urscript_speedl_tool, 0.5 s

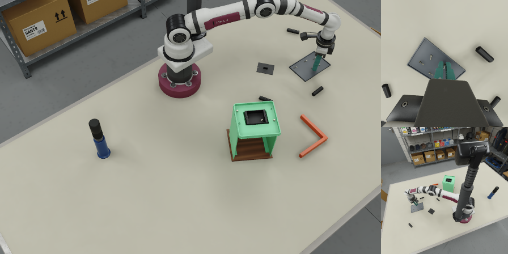R 514 1345 1161, 0 100 0, -32 0 -95, 6. Camera 2135, 0 84 54, 100 0 0

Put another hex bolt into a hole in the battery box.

speedl(in_tool([-0.008, -0.010, -0.001, -0.01, 0.00, 1.18]), a=5)
rq_move(255)
